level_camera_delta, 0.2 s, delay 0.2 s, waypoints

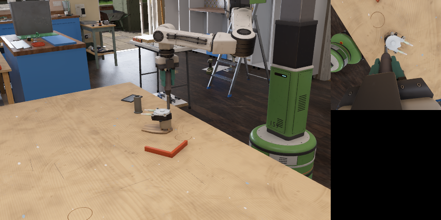R -6 424 1452, 0 100 -1, -94 -1 -34, 32. Base. Camera 645, -1 36 93, 100 4 0

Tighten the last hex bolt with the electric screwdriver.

R500506500501500500468 B500500500
